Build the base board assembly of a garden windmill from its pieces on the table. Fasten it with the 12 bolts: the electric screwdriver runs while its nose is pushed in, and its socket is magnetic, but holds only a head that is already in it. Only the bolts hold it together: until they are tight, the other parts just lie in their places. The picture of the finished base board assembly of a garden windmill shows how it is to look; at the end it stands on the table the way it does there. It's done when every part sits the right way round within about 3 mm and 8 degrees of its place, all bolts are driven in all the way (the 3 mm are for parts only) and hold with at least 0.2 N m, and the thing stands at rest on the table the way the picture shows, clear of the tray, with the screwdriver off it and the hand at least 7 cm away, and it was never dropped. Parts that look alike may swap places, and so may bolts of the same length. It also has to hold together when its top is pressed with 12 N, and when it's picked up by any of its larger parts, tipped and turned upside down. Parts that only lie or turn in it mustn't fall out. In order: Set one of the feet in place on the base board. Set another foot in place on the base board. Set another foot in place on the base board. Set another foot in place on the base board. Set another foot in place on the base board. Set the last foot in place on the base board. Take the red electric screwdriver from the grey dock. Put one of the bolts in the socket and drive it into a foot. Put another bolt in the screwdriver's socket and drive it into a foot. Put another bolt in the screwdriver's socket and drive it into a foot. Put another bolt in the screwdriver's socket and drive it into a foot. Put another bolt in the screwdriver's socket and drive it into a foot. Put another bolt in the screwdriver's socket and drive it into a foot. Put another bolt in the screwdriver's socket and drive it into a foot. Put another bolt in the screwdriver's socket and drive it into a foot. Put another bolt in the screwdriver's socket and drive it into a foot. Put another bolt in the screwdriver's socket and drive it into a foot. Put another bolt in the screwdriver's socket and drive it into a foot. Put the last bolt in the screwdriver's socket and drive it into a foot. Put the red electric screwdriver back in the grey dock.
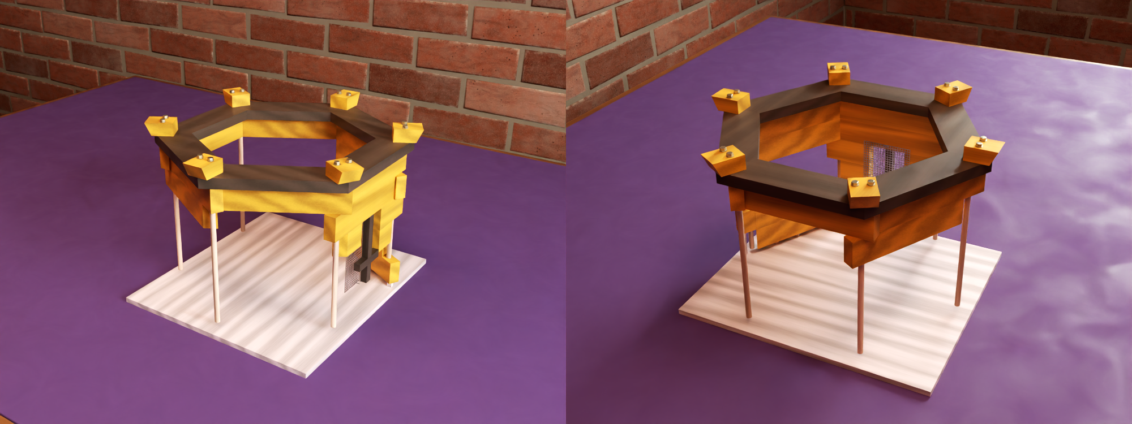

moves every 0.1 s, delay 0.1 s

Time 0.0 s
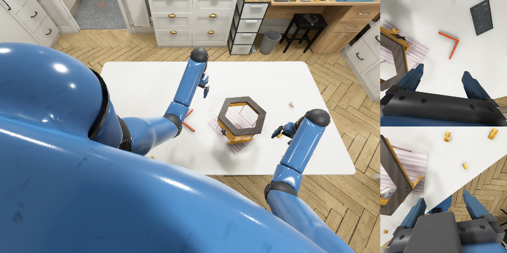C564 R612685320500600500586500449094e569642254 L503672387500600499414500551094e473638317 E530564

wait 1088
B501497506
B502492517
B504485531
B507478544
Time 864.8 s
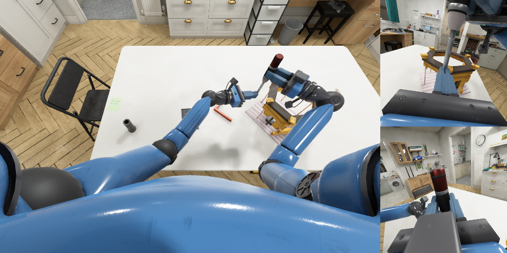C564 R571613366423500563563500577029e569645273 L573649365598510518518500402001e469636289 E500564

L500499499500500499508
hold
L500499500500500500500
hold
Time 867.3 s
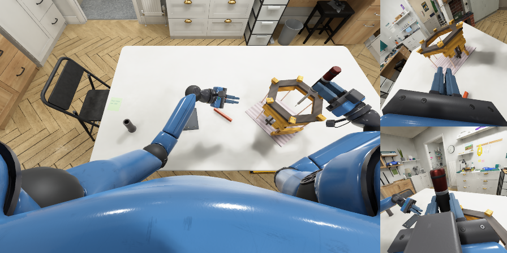C564 R617612349447499585585500553029e582643265 L551658362593535508482565426008e460641286 E500564

R548498482500510500500 L477515498526516515500
R540500485500509500500 L477515498525517515500
R531503488500507500500 L477515499524517515500
R520507492500504500500 L476514499523518515500
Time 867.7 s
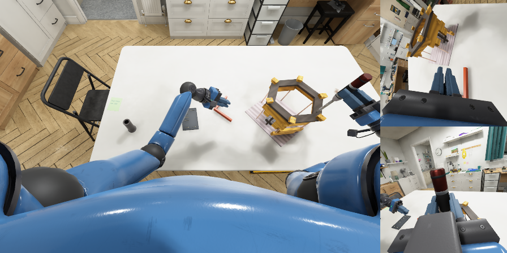C564 R637612341461499592592500539029e590640262 L541665361585553504452580464008e458641286 E500564

R511509496500502500500 L475514499522520515500
R504508498 L474514499521521515500
R500505500 L474514499521521515500
R499502500 L474514499519522516500
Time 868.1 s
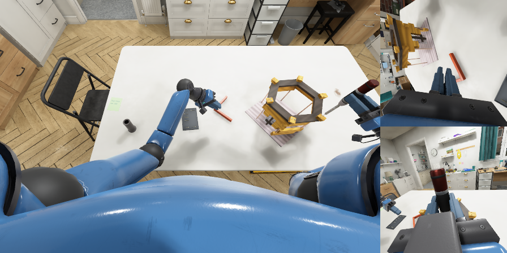C564 R643616339464499593593500536029e591639261 L530671361572570502430571508008e457641287 E500564

L473514499518523517500
L473514499516524517500
L473516498515525517500
L472515498513526517500
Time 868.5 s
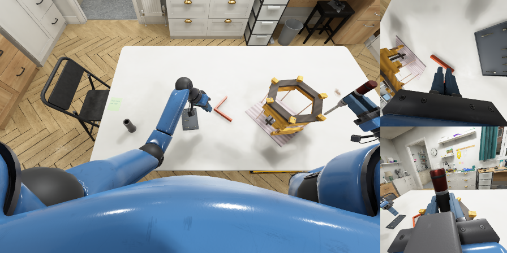C564 R643616339464500593593500536029e591640261 L518678361553585501427545551008e456641287 E500564

L471515498511526517500
L469515499510526517500
L468516499508527518500
L469516499505527518500
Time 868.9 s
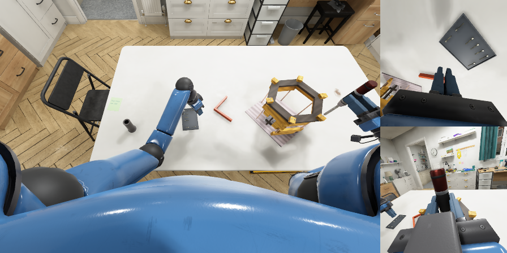C564 R643616339464500593593500536029e591640261 L505685360531595501446517582008e456641287 E500564

L471516499503526517500
L476515500502521514500
L482514499501515511500
L489511499501510507500
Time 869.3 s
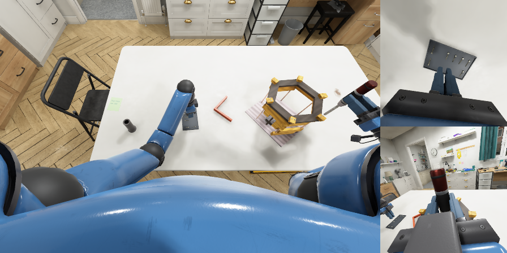C564 R643616339464500593593500536029e591640261 L494691360509600499475503597008e457641287 E500564

L495508499
L498504500500501501500
hold
hold
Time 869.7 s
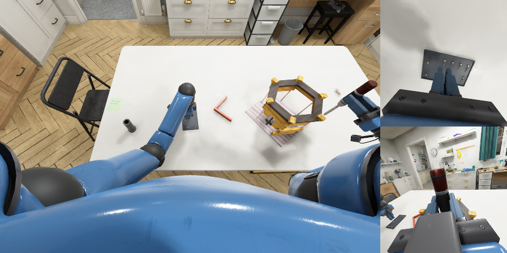C564 R643616339464500593593500536029e591640261 L490696360500600499487501599008e457641287 E500564

hold
hold
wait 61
R500499500 L500503500
R501500500 L499507499
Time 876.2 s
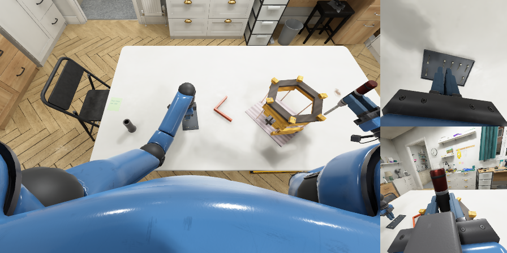C564 R643616339464500593593500536029e591640261 L490696360500600499487501599008e457641287 E500564

L499511499
L499515499
R500500500 L500514500
L500510500
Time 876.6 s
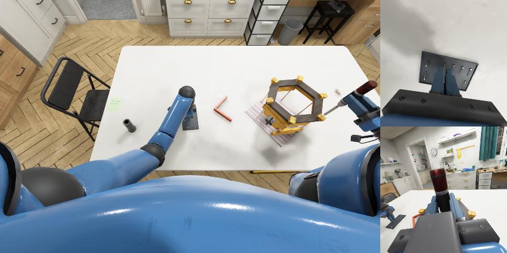C564 R644617339464500593593500536029e591639261 L490701359500600499487501599008e457641287 E500564

R499500500 L500506500
R499500499 L500505500
R500500499 L500504500
R500500499 L499503500
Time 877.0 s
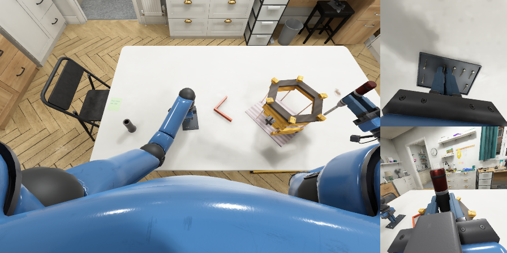C564 R644617339464500593593500536029e591640261 L490705360500600499487501599008e457641287 E500564

R500501499 L499502499
L500502499
R499500500 L500502500
R499500500
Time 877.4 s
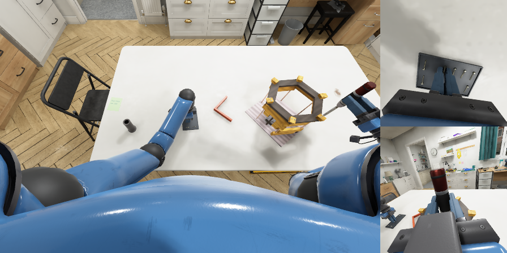C564 R644618339464500593593500536029e591640261 L490706359500600499487501599008e457641287 E500564

L500501500
hold
R500499499
L500500500
hold
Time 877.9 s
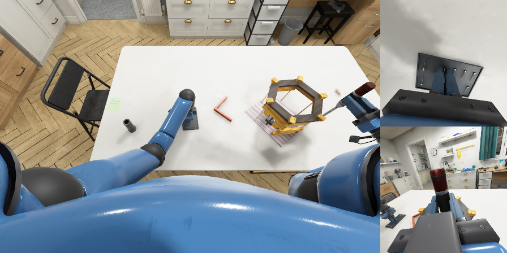C564 R644618339464500593593500536029e591640261 L490706360500600499487501599008e458641287 E500564

hold
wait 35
R499500500 L500500500500500500503
R499502500 L500500500500500500503
R500503500 L500500500500500500503
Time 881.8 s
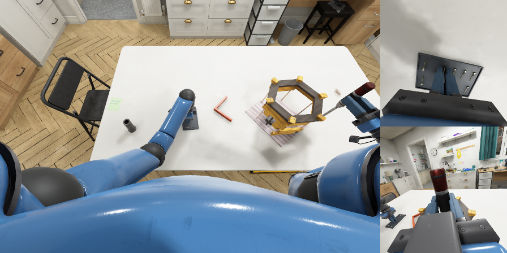C564 R644619339464500593593500536029e591640261 L490706360500600499487501599008e458641287 E500564

R500503499 L500500500501500500503
R500503499 L500500500501500500503
R500502500 L500501500500500500496
R499501500
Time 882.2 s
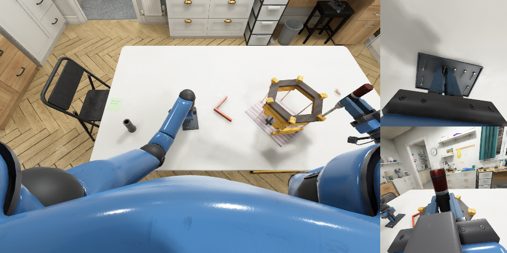C564 R644620339464499593593500536029e591640261 L490706360500600500487500599011e457641287 E500564

R499501500
R500501500 L500500500500500500504
R500501500
hold
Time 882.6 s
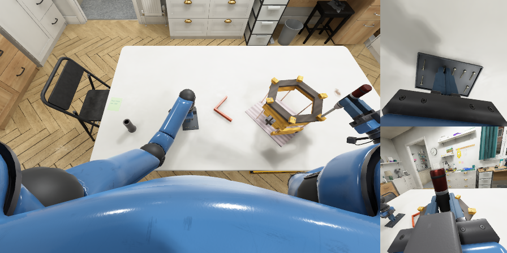C564 R644621339464500593593500536029e590640260 L490706360500600500487500599004e458641287 E500564

R500501500 L499501499
L498501499
R500502500
L498501500
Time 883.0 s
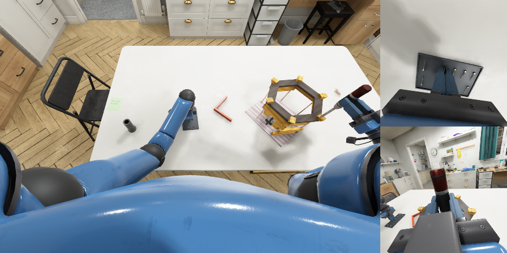C564 R644621339464499593593500536029e591640261 L490706360500600500487500599005e458641287 E500564

hold
L499501500500500500495
hold
hold
